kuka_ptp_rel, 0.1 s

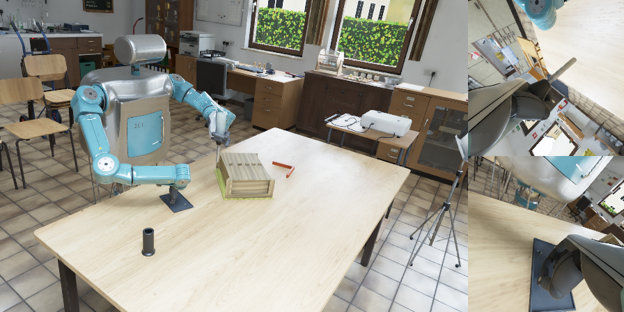R joints 55 19 -67 81 87 -88 -81, 374 -57 13, -7 -8 -99, -71 71 0, 0, tips 18 39 106, 19 51 108, 7 44 66. L joints 72 18 -56 112 19 -80 -44, 601 41 352, 91 30 -28, -22 93 29, 0, tips 36 -66 101, 19 -34 72, 5 -34 71. Torso joints 290. Base. Camera 1308 -997 841, -51 76 -40, 80 59 10

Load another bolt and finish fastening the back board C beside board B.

R: PTP_REL {A1 -0.22, A2 0.21, A3 0.60, A4 0.30, A5 0.39, A6 0.56, A7 -1.48}
L: PTP_REL {A1 -0.04, A2 0.12, A3 0.04, A4 0.22, A5 0.04, A6 -0.11, A7 0.02}
